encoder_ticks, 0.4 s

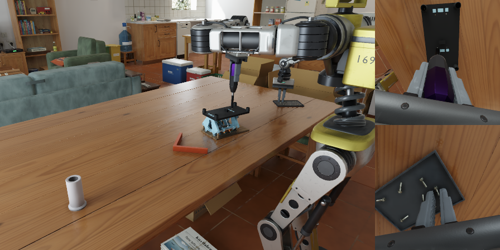R joints 71 65 -103 68 -86 58 -113, 431 -489 22, 0 0 -100, 90 44 0, 10. L joints 87 21 -84 102 -92 96 -40, 403 34 240, 1 1 -100, 86 -51 0, 32. Torso joints 439. Base. Camera -271 1029 520, 63 -67 -38, -73 -69 1
2852,2783,873,2822,1069,2713,763,10,3040,2292,1096,3208,1006,3143,1591,32,439,0,0,2048

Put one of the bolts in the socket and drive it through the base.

2838,2770,875,2803,1074,2703,714,4,3037,2290,1094,3204,1003,3140,1588,22,439,0,0,2048
